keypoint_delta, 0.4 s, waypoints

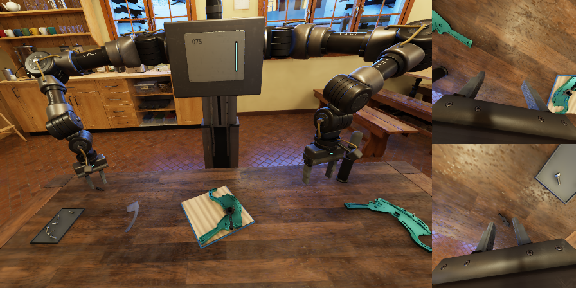R -538 531 645, -6 100 3, -72 -2 -70, 37. L 321 429 511, 0 100 0, -97 0 -26, 80. Base. Camera 572, -2 49 87, 100 5 0

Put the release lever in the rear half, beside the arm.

R504504500482499506507501498 L500500500500500500500501500 B500500500
